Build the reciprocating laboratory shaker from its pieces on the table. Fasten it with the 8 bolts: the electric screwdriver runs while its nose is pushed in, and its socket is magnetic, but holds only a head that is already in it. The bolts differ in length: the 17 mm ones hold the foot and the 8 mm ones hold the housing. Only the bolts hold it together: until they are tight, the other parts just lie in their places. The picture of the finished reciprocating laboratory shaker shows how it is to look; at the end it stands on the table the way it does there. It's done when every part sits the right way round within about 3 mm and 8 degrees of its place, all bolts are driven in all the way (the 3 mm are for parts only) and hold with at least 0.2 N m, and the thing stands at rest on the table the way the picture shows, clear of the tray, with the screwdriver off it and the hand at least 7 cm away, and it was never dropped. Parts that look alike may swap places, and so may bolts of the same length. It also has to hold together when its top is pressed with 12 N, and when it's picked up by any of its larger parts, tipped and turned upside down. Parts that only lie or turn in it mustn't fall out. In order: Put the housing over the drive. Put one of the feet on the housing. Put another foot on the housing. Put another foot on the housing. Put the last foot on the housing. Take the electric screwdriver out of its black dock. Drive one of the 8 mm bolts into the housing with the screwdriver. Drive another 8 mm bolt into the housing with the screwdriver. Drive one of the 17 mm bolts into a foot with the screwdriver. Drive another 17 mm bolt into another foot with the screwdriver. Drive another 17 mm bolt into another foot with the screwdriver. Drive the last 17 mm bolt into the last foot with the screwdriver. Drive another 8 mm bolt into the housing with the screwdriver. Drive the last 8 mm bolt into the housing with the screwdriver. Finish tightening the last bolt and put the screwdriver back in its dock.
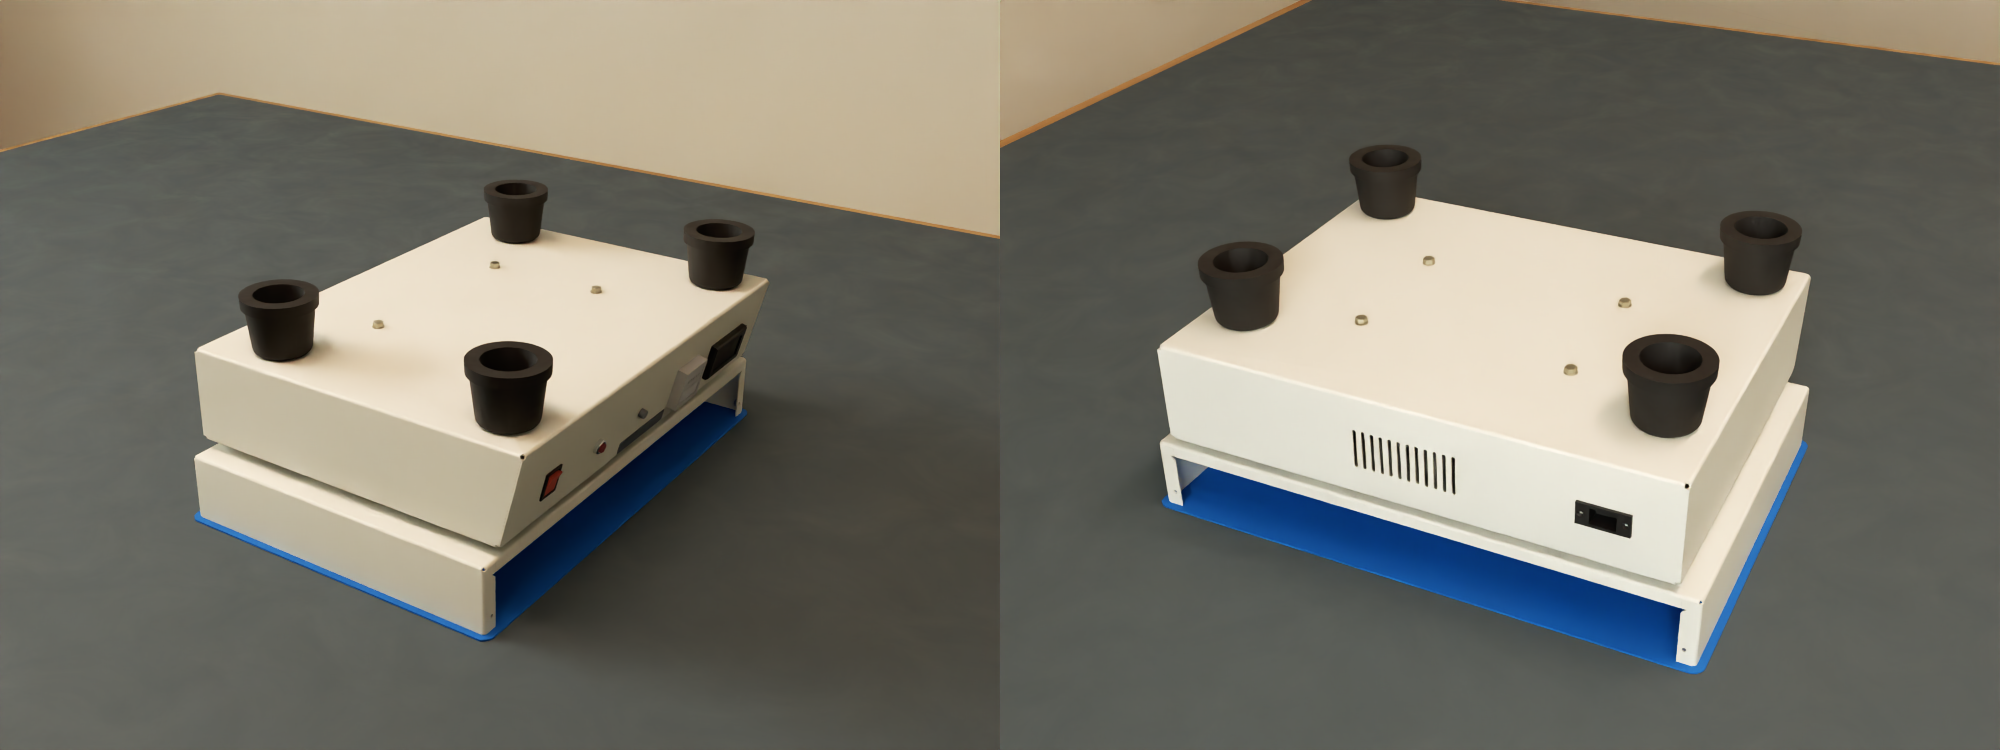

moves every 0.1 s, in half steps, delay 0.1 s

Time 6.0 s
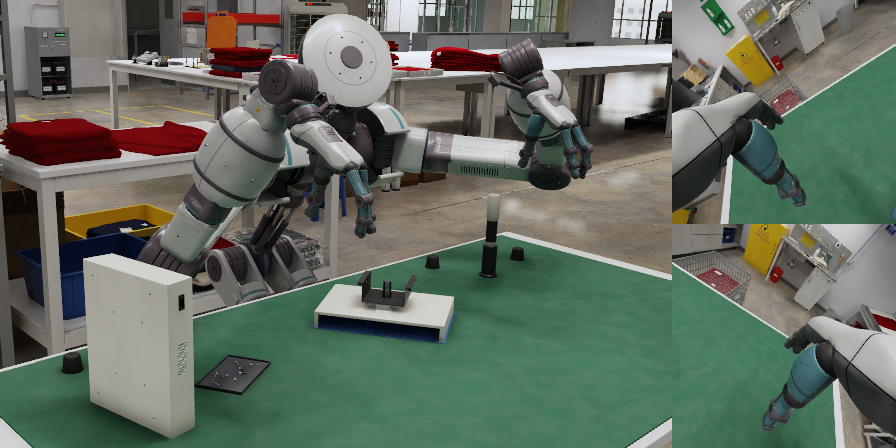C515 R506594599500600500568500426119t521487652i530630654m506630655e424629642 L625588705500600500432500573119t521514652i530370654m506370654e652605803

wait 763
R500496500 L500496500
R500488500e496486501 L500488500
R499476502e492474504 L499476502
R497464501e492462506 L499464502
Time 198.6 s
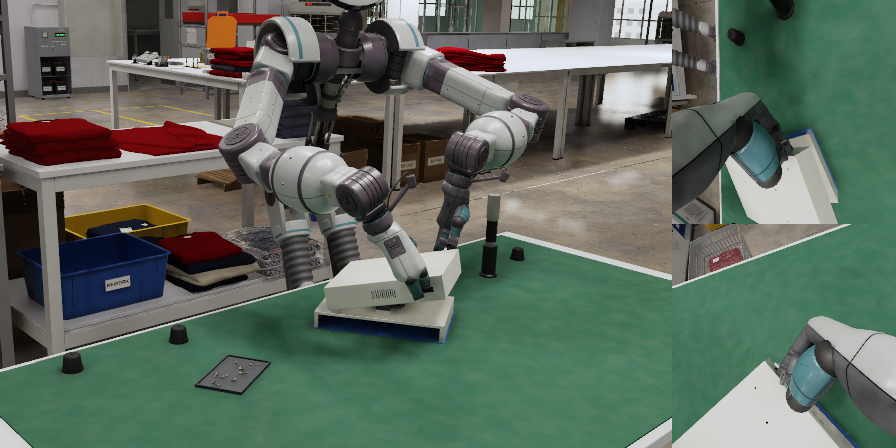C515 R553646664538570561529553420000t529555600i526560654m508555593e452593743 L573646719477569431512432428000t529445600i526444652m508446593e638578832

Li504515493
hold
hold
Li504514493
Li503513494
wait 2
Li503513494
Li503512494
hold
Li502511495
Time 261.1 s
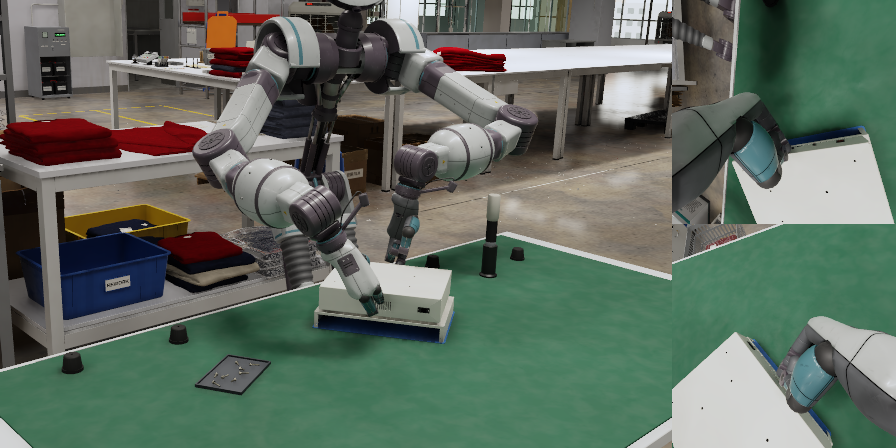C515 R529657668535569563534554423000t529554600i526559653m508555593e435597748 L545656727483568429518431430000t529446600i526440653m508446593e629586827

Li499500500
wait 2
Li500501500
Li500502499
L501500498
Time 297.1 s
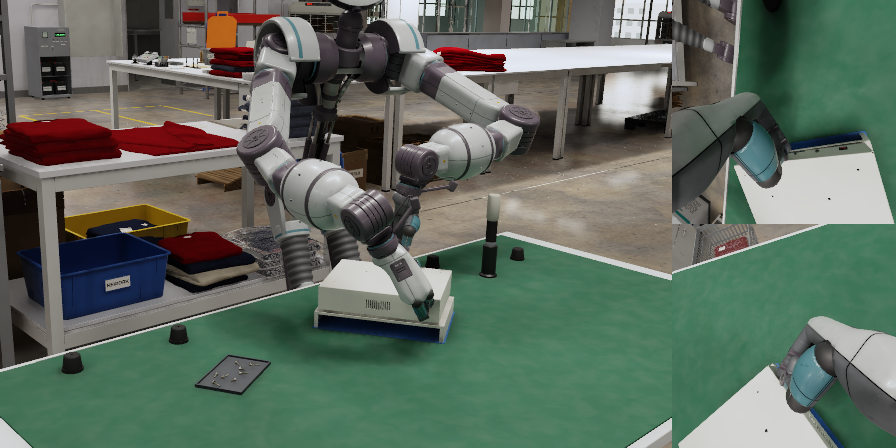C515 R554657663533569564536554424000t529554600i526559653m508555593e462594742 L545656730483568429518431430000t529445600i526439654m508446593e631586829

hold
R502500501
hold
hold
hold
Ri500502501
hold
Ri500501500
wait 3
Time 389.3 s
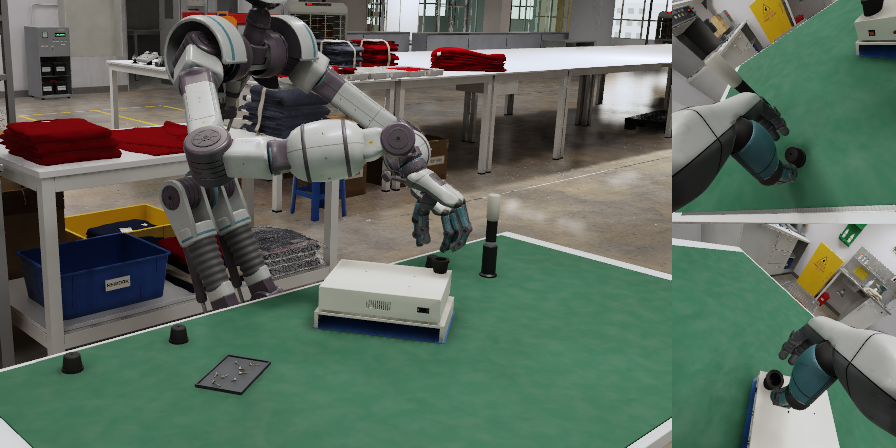C515 R568635713500600501585500448055t521520653i534596654m509596655e431593732 L574665800500600500415500553056t521480653i533404654m509404654e561613930

L500536500t500497500i500501500m500501500
L501526498t500494500i500504500m500504500
L500518500
L500510500t500495499i500504500m500504500
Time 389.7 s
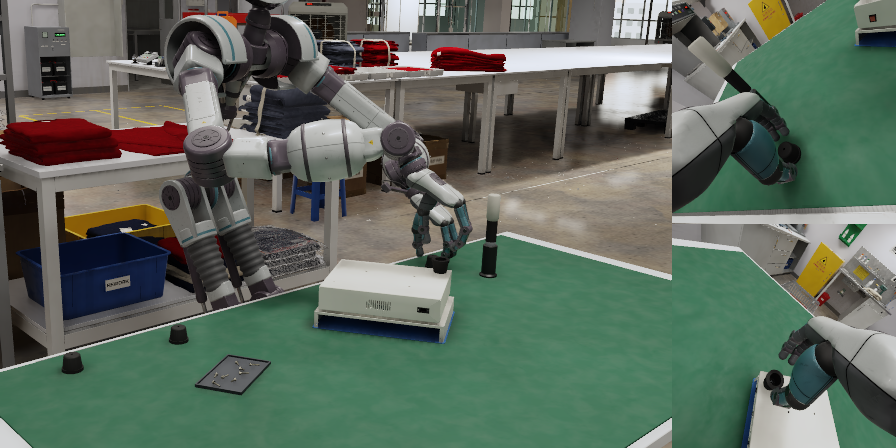C515 R568635713500600501585500448055t521520653i534596654m509596655e431593732 L575671800500600500415500553048t521476653i533407654m509407654e559615930

L500506500t500496499i500504500m500504500
Lt500496500i500504500m500504500
Li500504500m500504500
Lt500498500i500504500m500504500
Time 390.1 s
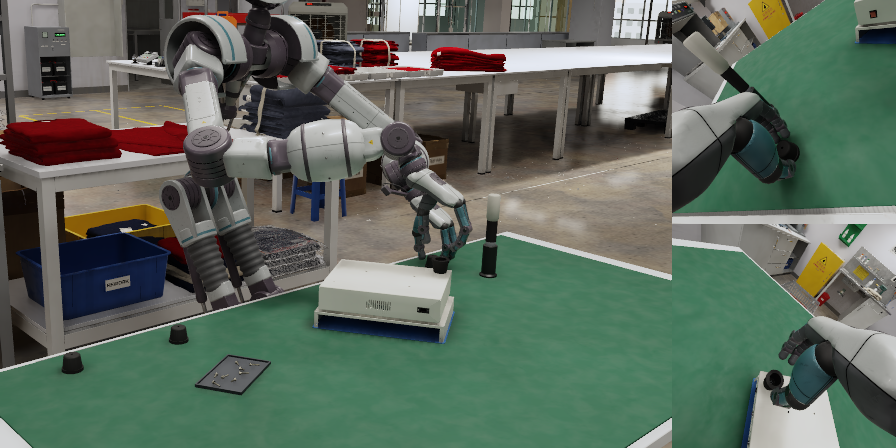C515 R568635713500600501585500448055t521520653i534596654m509596655e431593732 L575672800500600500415500553039t521471653i533412654m509411654e559615930

Lt500497500i500504500m500504500
Lt500496500i500504500m500504500
Li500504500m500504500
Lt500496500i500504500m500504500
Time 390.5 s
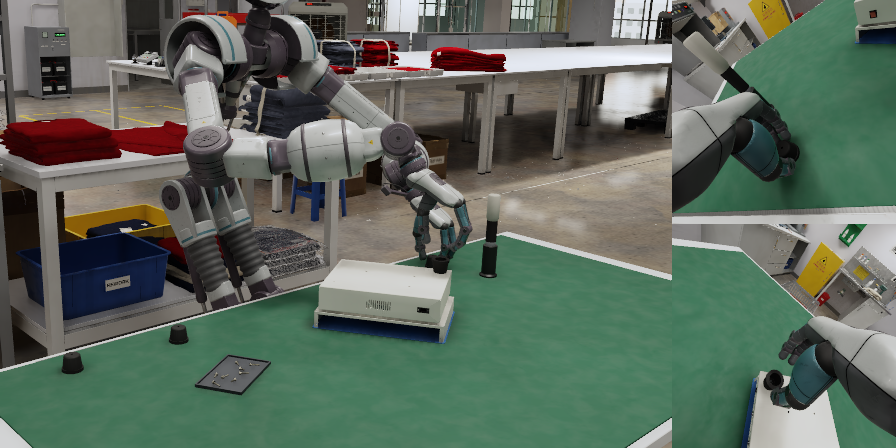C515 R568635713500600501585500448055t521520653i534596654m509596655e431593732 L575672800500600500415500553032t522468653i533416654m509416654e559615930

Lt500496500i500504500m500504500
Lt499500500i500504500m500504500
Lt500497499i500501499m500501499
Lt501491498i500502499m500503499
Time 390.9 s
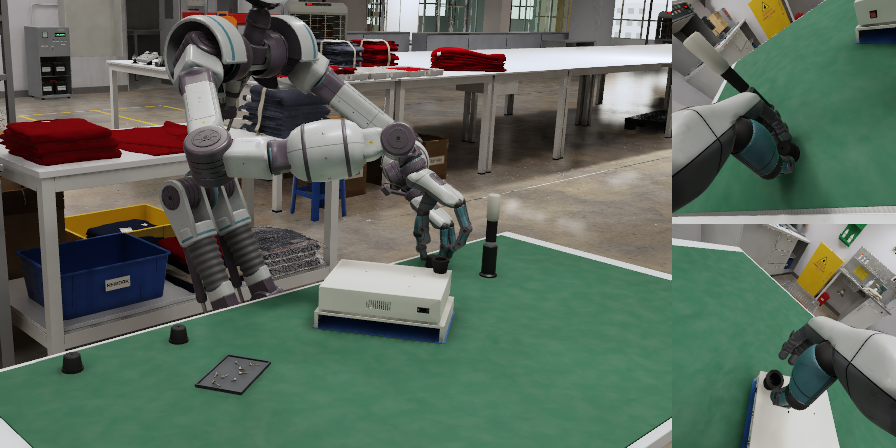C515 R568635713500600501585500448055t521520653i534596654m509596655e431593732 L575672800500600500415500553027t521467653i534420654m509419654e559615930

Lt502485496i499504499m500504498
Lt501487497i499505499m500505498
Lt501487497i499507499m500507498
Lt501488497
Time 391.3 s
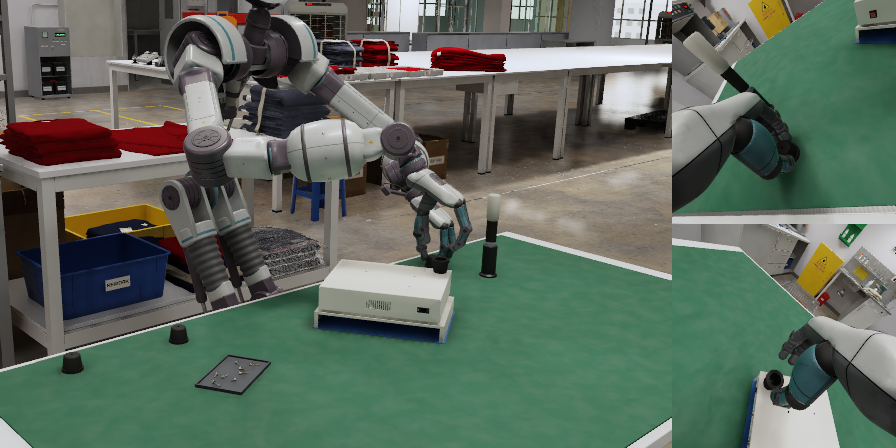C515 R568635713500600501585500448055t521520653i534596654m509596655e431593732 L575672800500600500415500553025t522464653i534419654m509418654e559615930

hold
Li499506498
hold
hold
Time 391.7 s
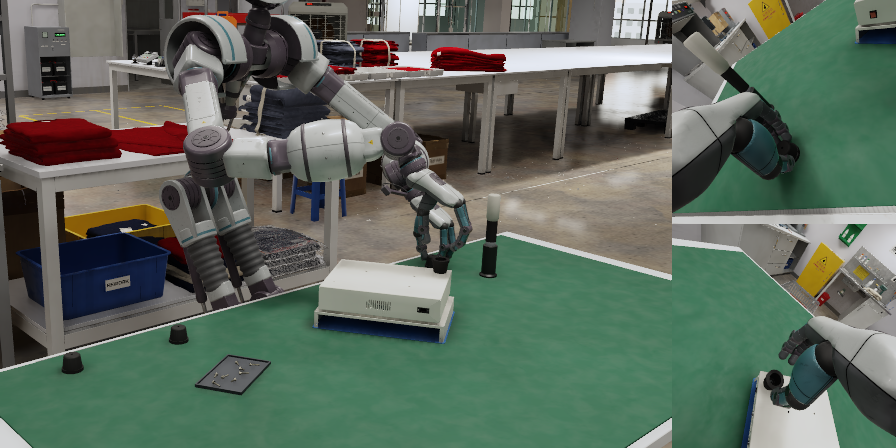C515 R568635713500600501585500448055t521520653i534596654m509596655e431593732 L575672800500600500415500553025t522464653i534420654m509419654e559615930

R499498502 L500498500
R499498508501496496500 L500490500
R498498518501492490500 L500476500
R494498530502488482500 L500460500499498502500
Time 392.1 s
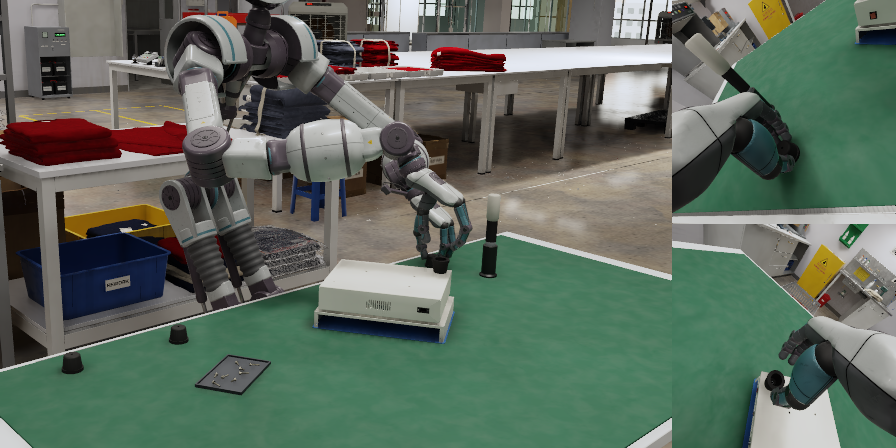C515 R568635715504600501587497451055t521520653i534596654m509596655e429594732 L575669800500600500415500553025t522464653i534420654m509419654e560614930

R493496540504484476500 L500452500496498505500e514480503
R492496550505478472500 L502448501494496511500
R492498556506476468500 L506452502492494518500
R493498559507476467500e436514502 L508460503487492527500
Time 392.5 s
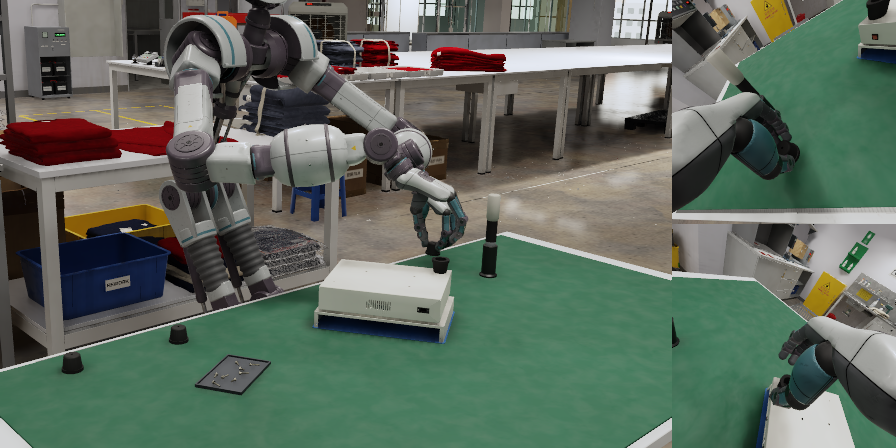C515 R567634724521598505591483462056t521520653i534596654m509596655e418598732 L575660800493600496414496550025t522464653i534420654m509419654e562611931

R493500559510476465500 L509466505483492530500
R493498559512476466500 L510470508483492532500
R493500559513478467500 L510474508482490534500
R495498558515478467500 L510476508481490536500
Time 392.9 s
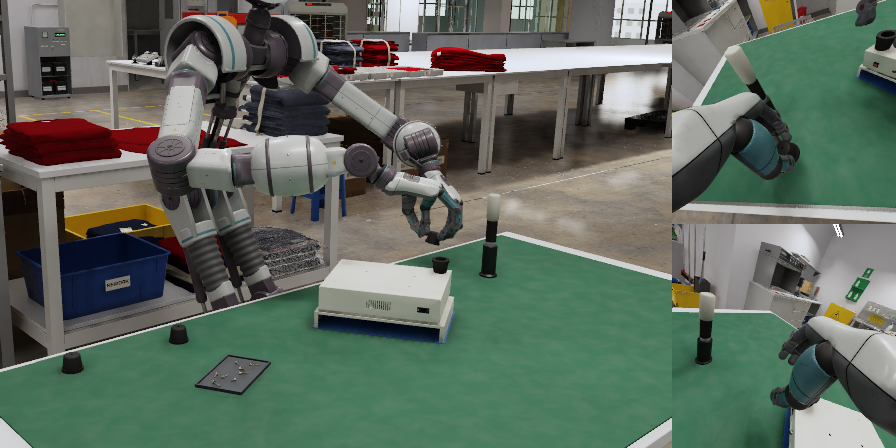C515 R567633737541590516590464475056t521520653i534596654m509596655e406600733 L576653800472594483413482546025t522464653i534420654m509419654e561611937

R497500558515480467500 L510478508482490534500
R497500554515482467500 L508480507483490532500e497500528
R496500549517482470500e480512508 L506478506483492530500
R497498547516484472500e486546529 L506478506484492528500
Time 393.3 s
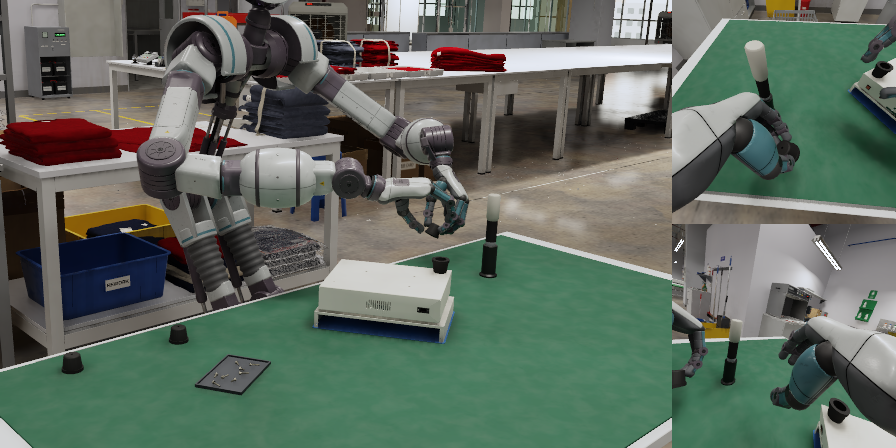C515 R566632748556577531583447482056t521520653i534596654m509596655e401602734 L576648801453583470416468544025t522464653i534420654m509419654e561612943

R497502554518486472500 L506480508486492529500
R497502558518486470500 L506482508485490531500
R498500561520484467500 L506478506483490532500
R497502564522484465500 L506480506482490534500
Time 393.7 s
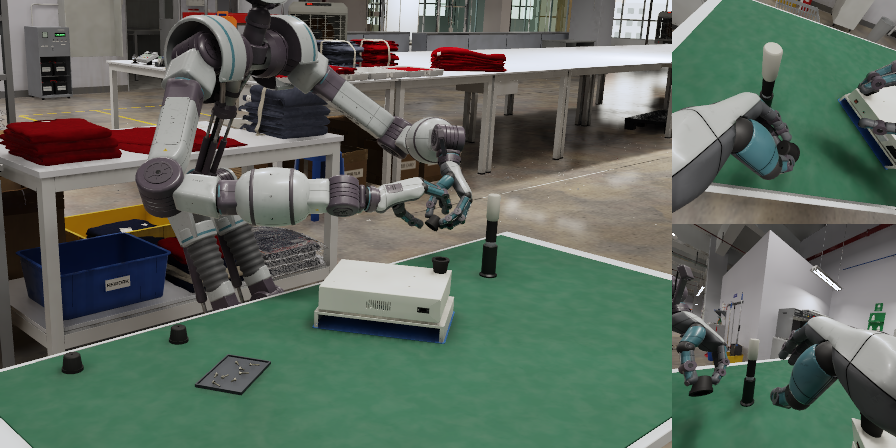C515 R566631762567557548571431483056t521520653i534596654m509596655e400623749 L577643802438565456422454543025t522464653i534420654m509419654e558614947

R495502564524486466500 L508478507480490533500
R498500563524488466500 L508478507480490533500
R500502563524488466500 L506478506482490534500
R499504565526490467500 L504480506481490536500
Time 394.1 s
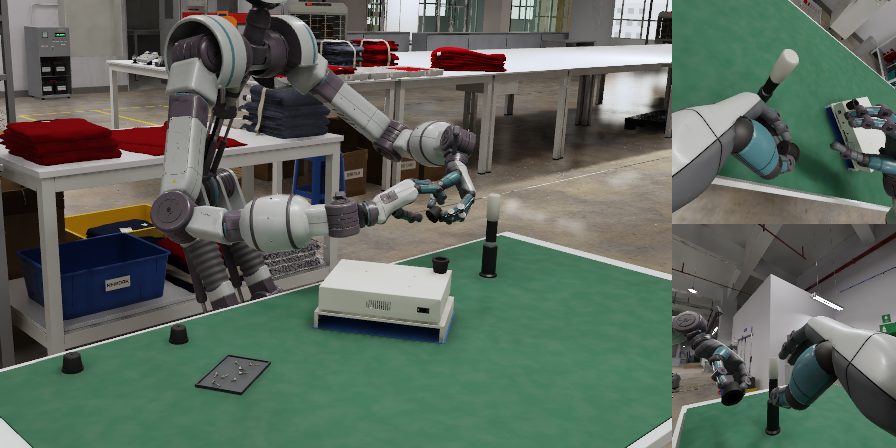C515 R565630773572535560557421477056t521520653i534596654m509596655e406646776 L578638803429545446430444544025t522464653i534420654m509419654e555618950

R497504566526492467500e541564624 L504480506482490534500
R498504563525492470500 L502482507482490534500
R500502555522494474500 L503478505482490534500
R502502545518494479500 L501480504483490532500
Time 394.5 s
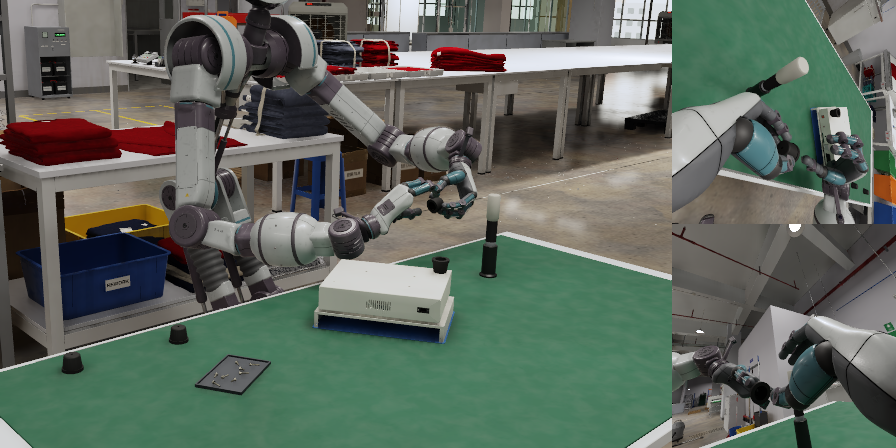C515 R565629787574507567540416465056t521520653i534596654m509596655e413656798 L578632803426517435443433548025t522464653i534420654m509419654e550622952

R502502532514496484500e521514545 L501484503484492528500
R502500518 L501488503488494523500
L500494500492496516500
L498494499495498509500
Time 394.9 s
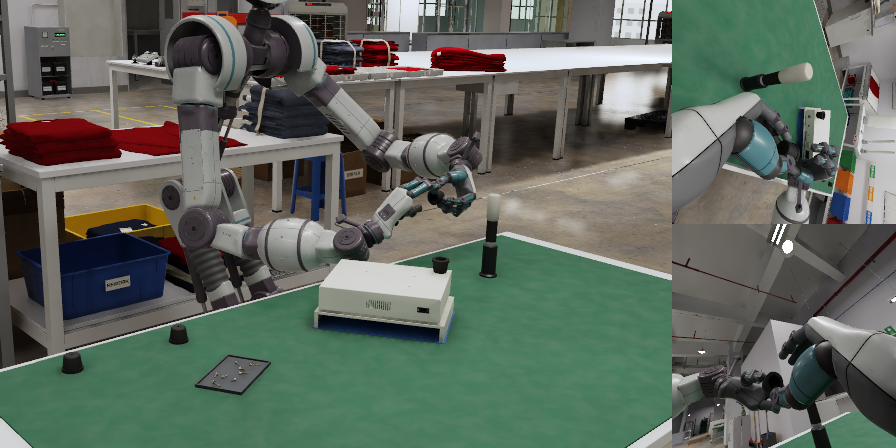C515 R565629790573500568537415462056t521520653i534596654m509596655e415658804 L579629804427502432451429551025t522464653i534420654m509419654e546627953

hold
hold
hold
hold
L500500500
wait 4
Lm500507497
hold
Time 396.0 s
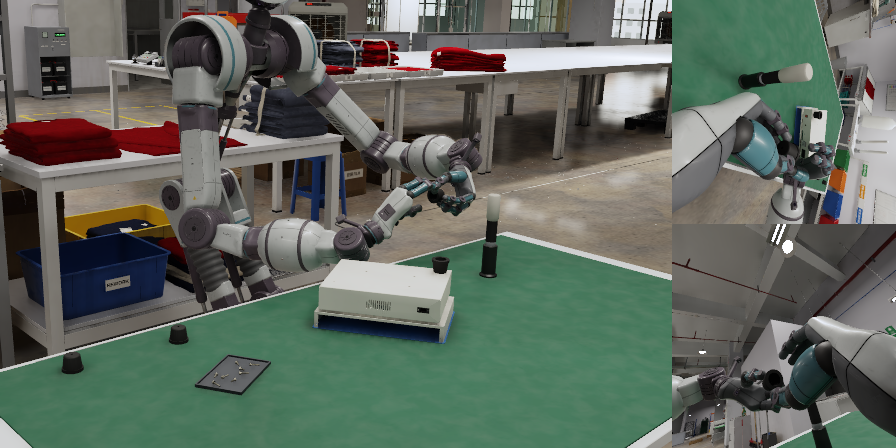C515 R565629790573500569537415462056t521520653i534596654m509596655e415658804 L578628804427500432451429552025t522464653i534420654m509419654e545627953

hold
hold
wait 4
R506500506
R512500515
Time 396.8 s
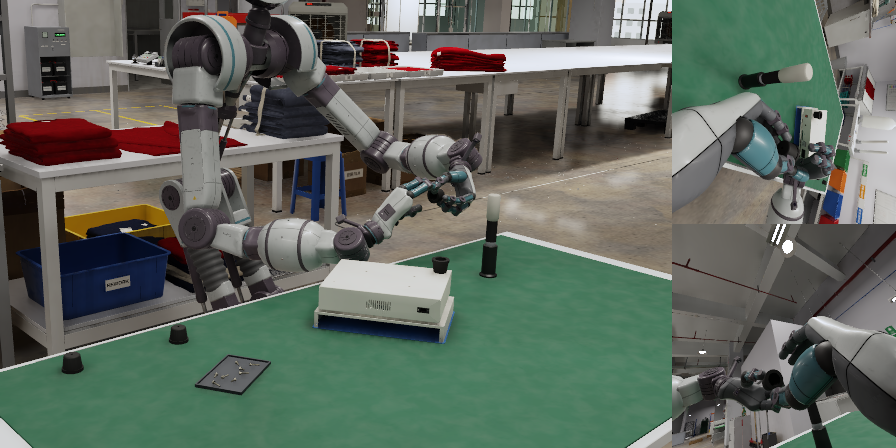C515 R565629791573500569537415462056t521520653i534596654m509596655e416658805 L578628804427500432451429552025t522464653i534420654m509419654e545627953

R519502523500502500500
R523502527
R523502527499502502500
R522502522t500503500i500499500m500498500e511500504
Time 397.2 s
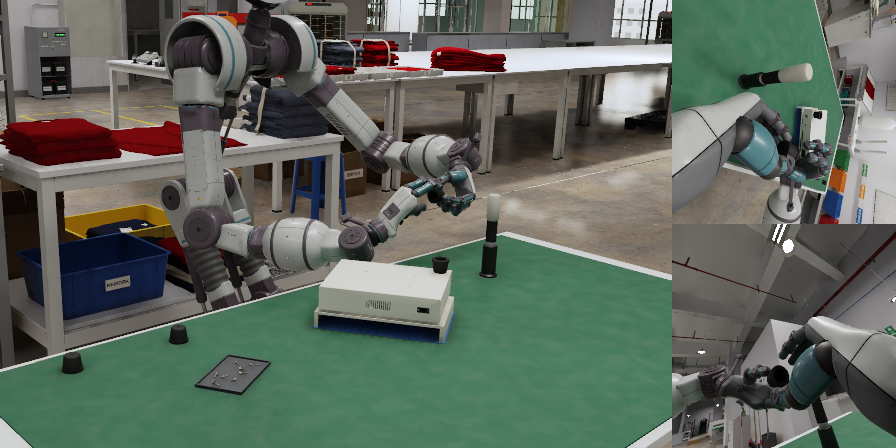C515 R569629796573501568537415461056t521520653i534596654m509596655e419659808 L578628804427500432452429552025t522464653i534420654m509419654e545627953

R518502517t500506500i500495500m500495500
R513500513m500495500
R506500506t500504500i500495500m500495500
Rt500504500i500495500m500495500
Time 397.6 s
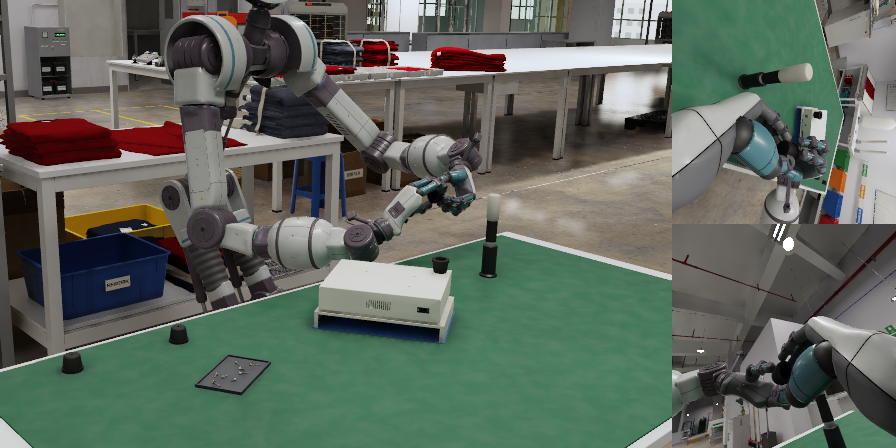C515 R572629799574501568537415461045t521526653i534591654m509591655e420659809 L578628804427500432451429552025t522464653i534420654m509419654e545627953

Rm500495500
R500500500t500503500i500495500m500495500
Rt500504500i500495500m500495500
Rm500499500
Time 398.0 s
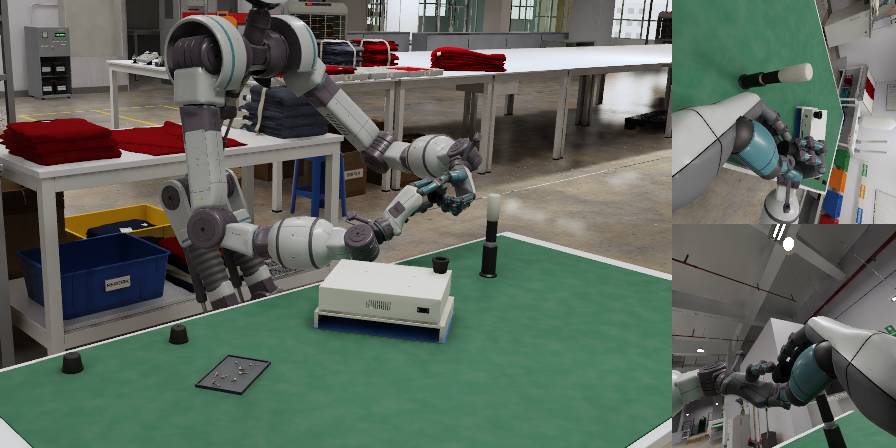C515 R572629799574501568537415461035t521530653i534585655m509585655e420659809 L578629804427500432452429551025t522464653i534420654m509419654e545627953

Rt500504500i500495500
Rt500502500i500499500m500497499
Rt500507498i499497499m500494498
Rt501512497i499495498m500492497 Lt501488497
Rt501513497i499494499
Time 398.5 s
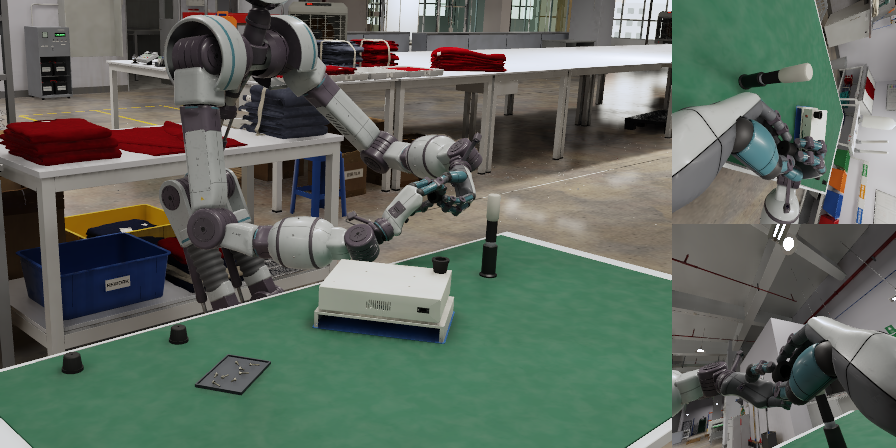C515 R572629799574501568537415461032t521531653i533583654m509584654e420659809 L578629804427500432452429552025t522464653i534420654m509419654e545627953

Rt501513497i499493499m500492498
hold
hold
hold
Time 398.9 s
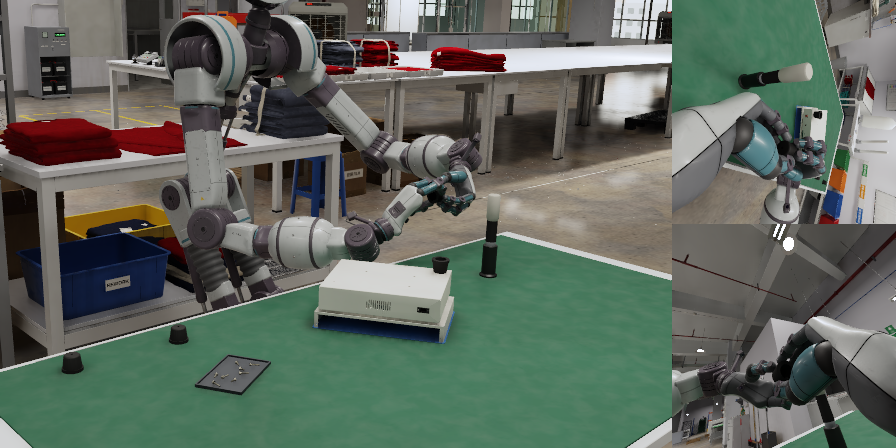C515 R572629799574501568537415461031t522532653i533583655m509584654e421659809 L578629804427500432452429552025t522464653i534420654m509419654e545627953

Lt501489498
Lt500495499i500503499m500503499
Lt500500499i500499500m500499500
Lt500500499
Lt500501500i500499500m500499500
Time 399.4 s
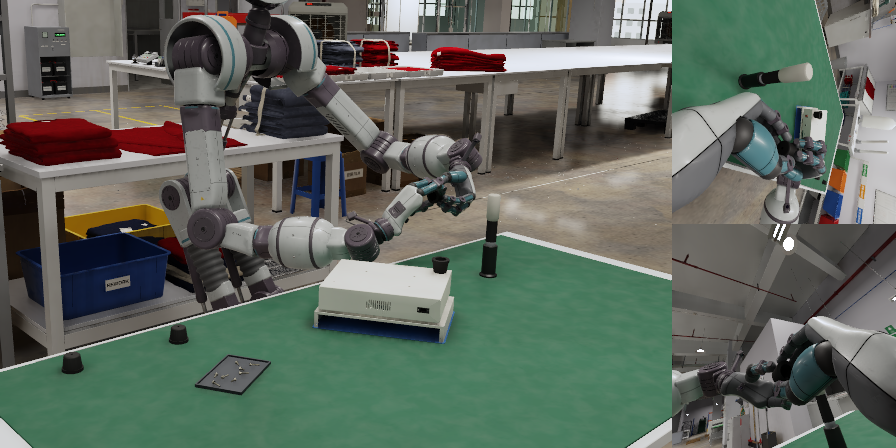C515 R572629799574501568537415461030t522532653i533583655m509584655e420659809 L578629804427500432452429552027t522466653i534419654m509418654e545627953

Li500499500m500499500
Lt500501500i500498500m500499500
Lt500505500i500495500m500495500
Lt500509500i500491500m500490500
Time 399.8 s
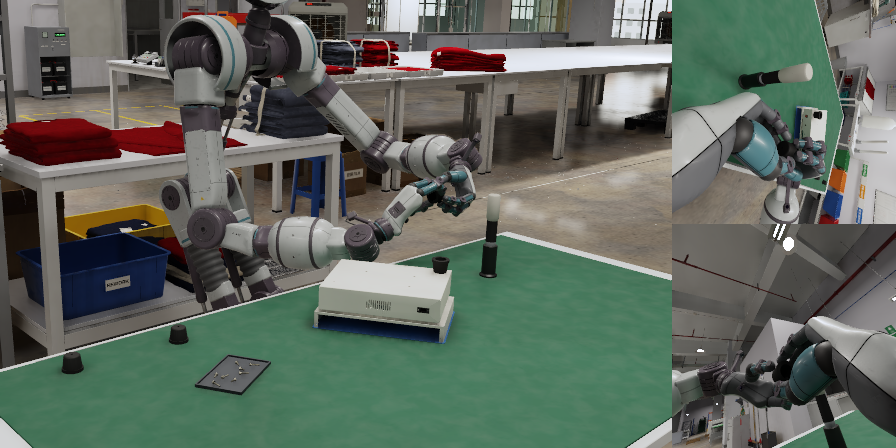C515 R572629799574501568537415461030t522532653i533582655m509583654e420659809 L578628804427500432451429552032t522468653i534416654m509416654e545627953

Lt500511500i500489500m500488500
Lt500509500i500491500
hold
hold
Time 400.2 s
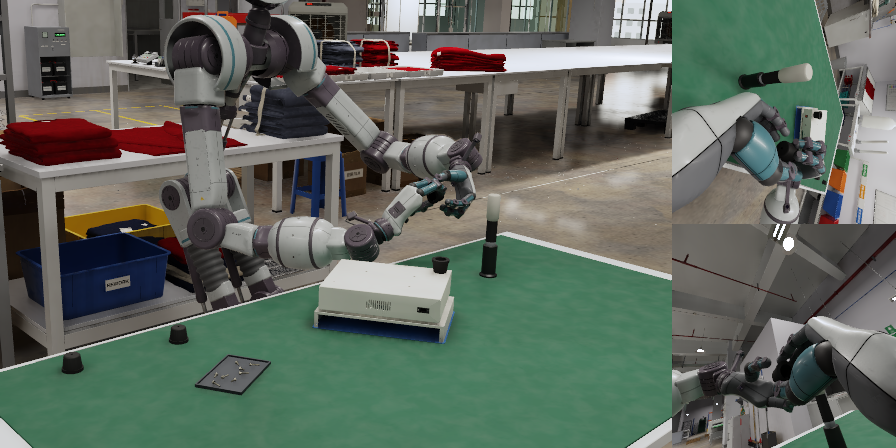C515 R572629799574501568537415461030t522532653i533582655m509583654e420659809 L578628804427500432451429552056t521480653i534404654m509404654e545627953

Li500499500
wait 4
Rm499493498
hold
hold
Ri500494498
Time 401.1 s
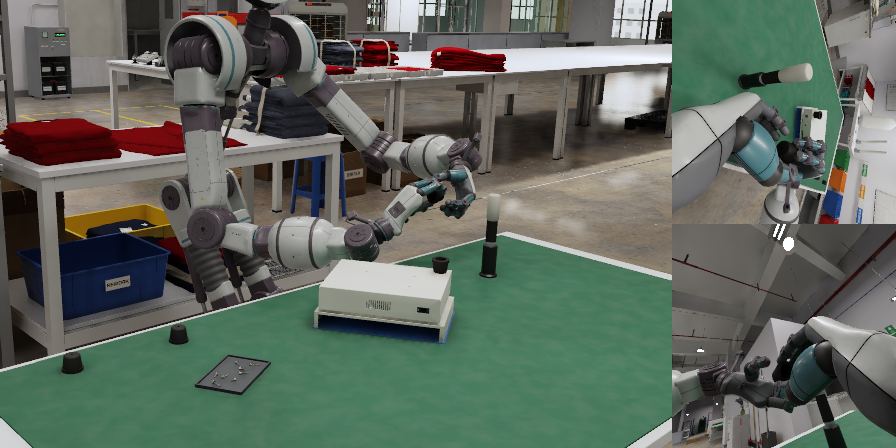C515 R572629799574501568537415461030t522532653i533582655m509583654e420659809 L578628804427500432451429552056t521480653i534404654m509404654e545627953

hold
hold
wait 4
R499500497
R497500497497500501500
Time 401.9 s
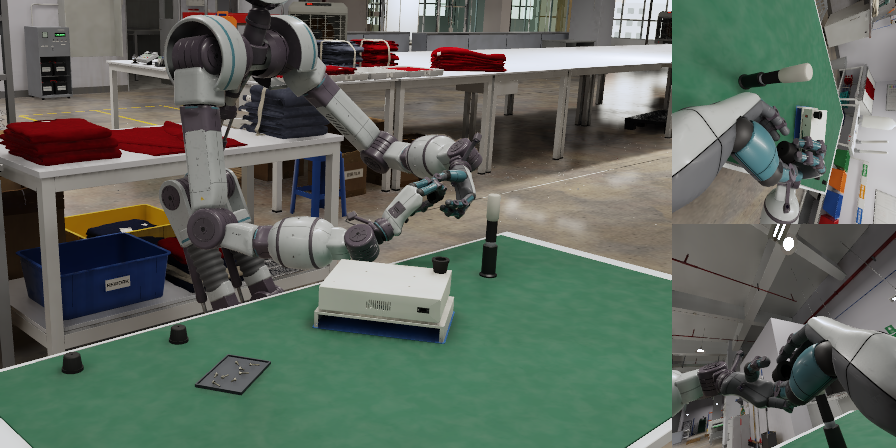C515 R572629799574501568537415461030t522532653i534582654m509583654e420659808 L578628804427500432451429552056t521480653i534404654m509404654e545627953

R489500488494502506500
R482500479492502510500
R470502464488502517500
R459504452483502524500e428470408
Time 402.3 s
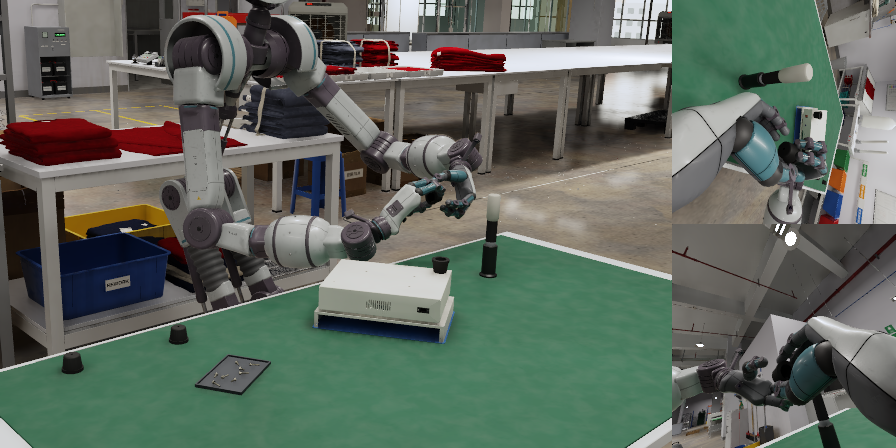C515 R570630796574508567541416464030t522532653i534582654m509583654e414657802 L578628804427500432452429552056t521480653i534404654m509404654e545627953

R452504443480504529500
R450506441477504530500
R451506439477504530500e417426371
R452504435477504530500
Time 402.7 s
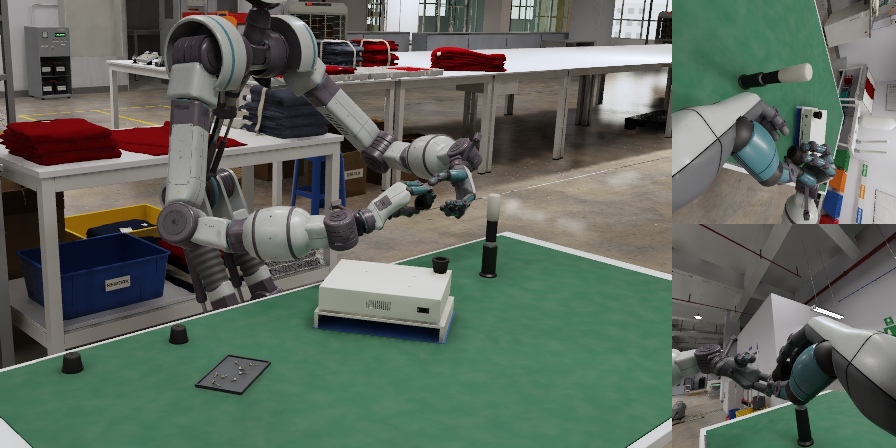C515 R560632784572532562556421475030t522532653i534582654m509583654e398646777 L578628804427500432451429552056t521480653i534404654m509404654e545627953

R452504437477504530500
R450506441477504530500
R450506441476504532500e442366377
R452510442476504532500t500512498
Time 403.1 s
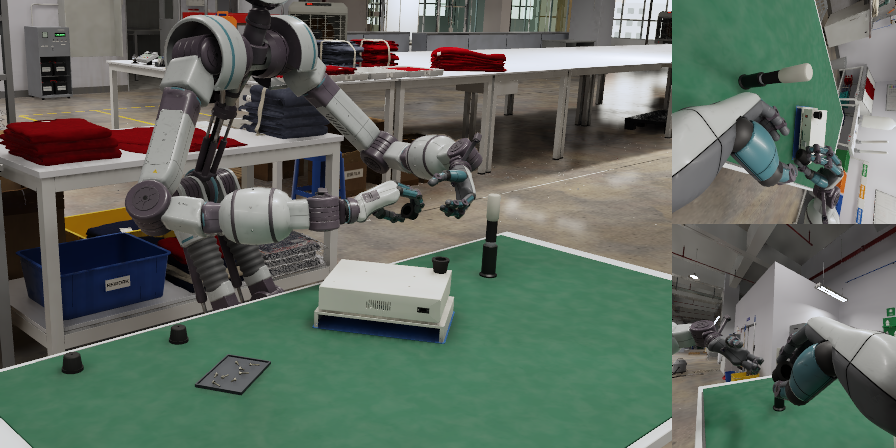C515 R549635770562559551574434486030t522532653i534582654m509583654e384624752 L578628804427500432451429552056t521480653i534404654m509404654e545627953

R453508440476504532500e463350397
R452510442476502532500t500512497
R450506437477502530500i499495499e478362429
R449510438479504531500
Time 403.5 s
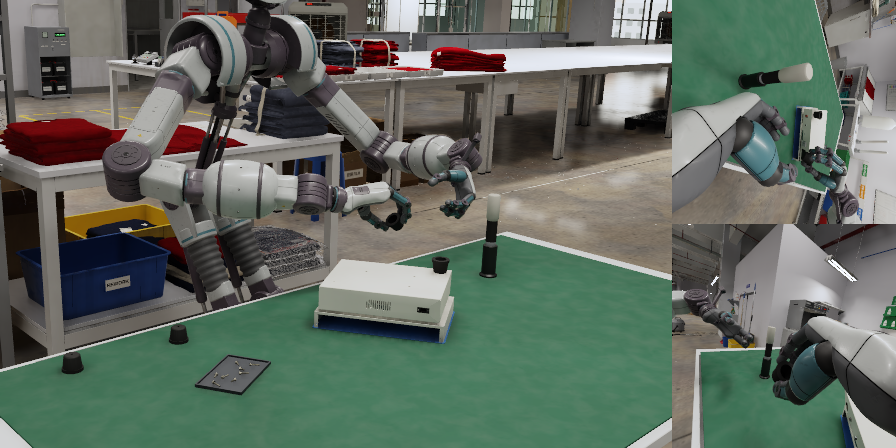C515 R540637758550576540585448493030t521532653i534582654m509583654e378595734 L578628804427500432451429552056t521480653i534404654m509404654e545627953

R451510439476504532500
R455510440476504532500
R455510440476504532500
R455508440476504532500
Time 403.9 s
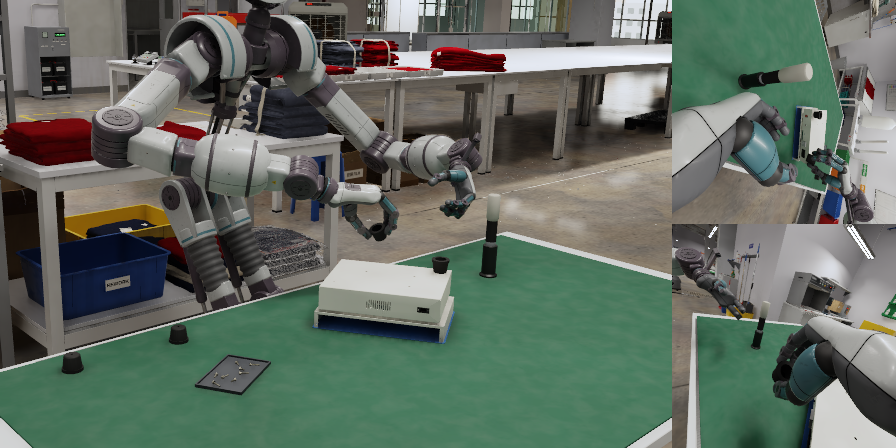C515 R528641744531592524595469498030t521532653i534582654m508583654e375579729 L578629804427500432452429552056t521480653i534404654m509404654e545627953

R457508441476504532500
R456510443478504533500
R460510449480504529500
R466508457481504525500
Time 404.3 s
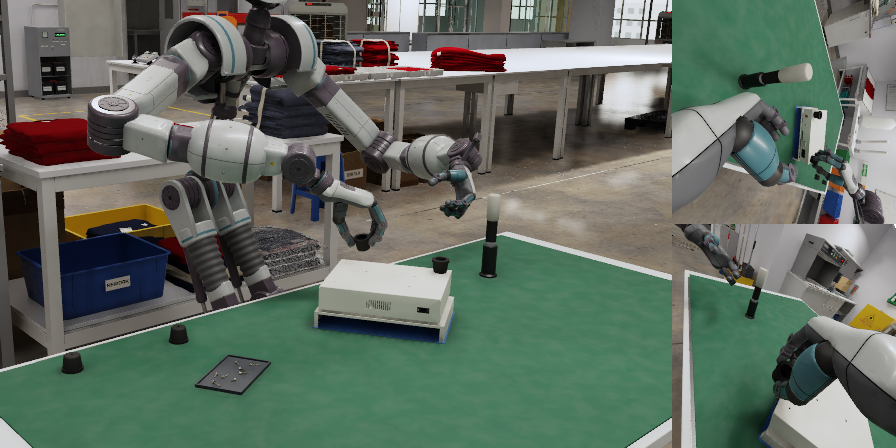C515 R519643733513599510599487498030t521532653i534582654m508583654e374574727 L578628804427500432451429552056t521480653i534404654m509404654e545627953

R475506468485502520500
R482504479491500514500
R491502489495500509500
hold
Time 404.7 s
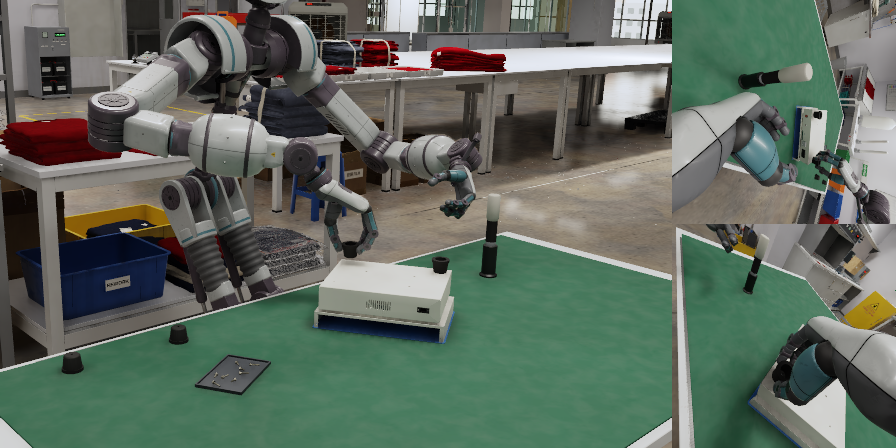C515 R514644726501600501600499497030t521532653i534582654m508583654e375573727 L578628804427500432452429552056t521480653i534404654m509404654e545627953

hold
hold
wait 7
Rt501512498
hold
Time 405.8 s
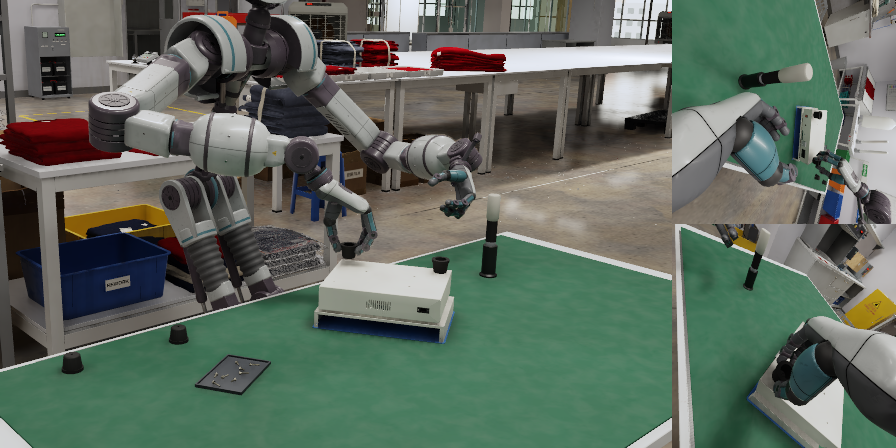C515 R514644726500600500600500497030t521532653i534582654m508583654e375573727 L578628804427500432451429552056t521480653i534404654m509404654e545627953

hold
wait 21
Rt501512497
hold
hold
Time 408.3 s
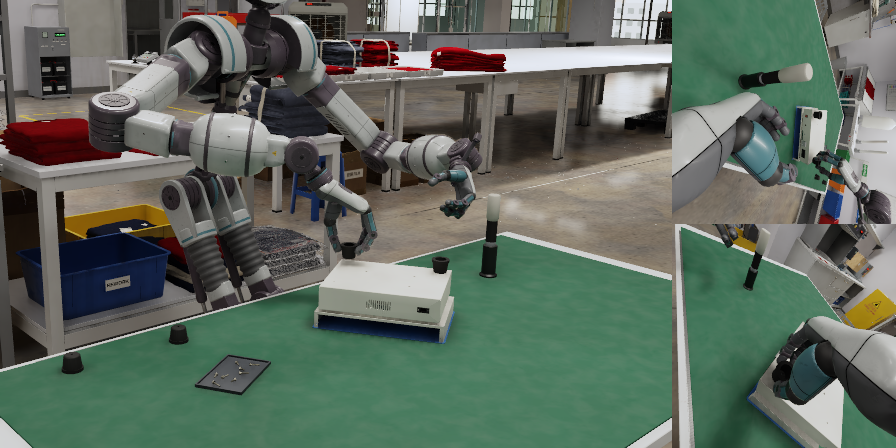C515 R514644726500600500600500497030t521532653i534582654m508583654e375573727 L578628804427500432451429552056t521480653i534404654m509404654e545627953

Ri499494498
hold
R500502500
hold
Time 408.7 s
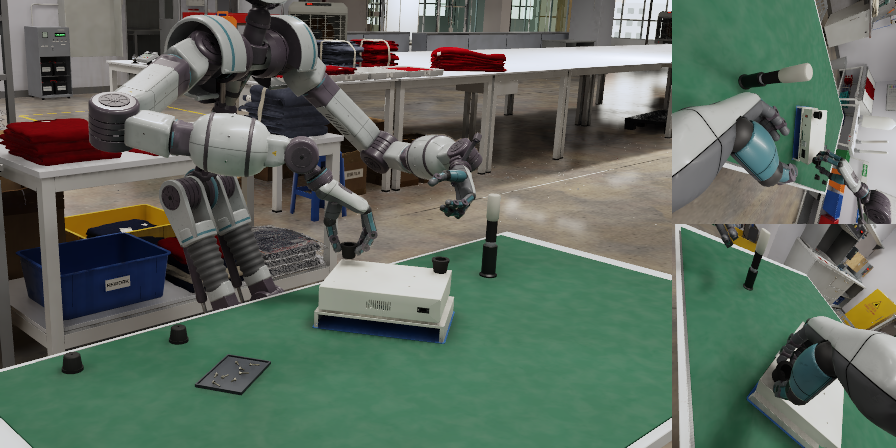C515 R514644726500600500600500497030t521532653i534582654m508583654e375573727 L578628804427500432451429552056t521480653i534404654m509404654e545627953

R500504500
R500506500
R500510500
R502512501
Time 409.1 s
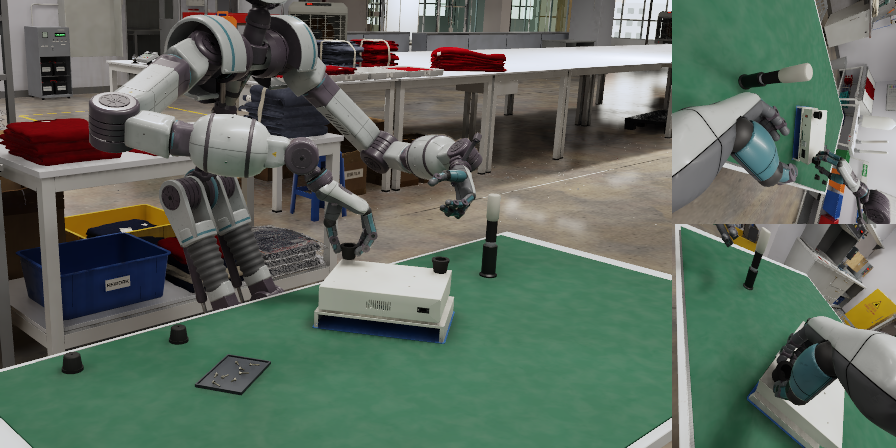C515 R514646726500600500600500497030t521532653i534582654m508583654e376574727 L578628804427500432451429552056t521480653i534404654m509404654e545627953

R502512501
R502510501
R500506500t500508499i499496500m500496499
Rt500502500i500499500m500499500
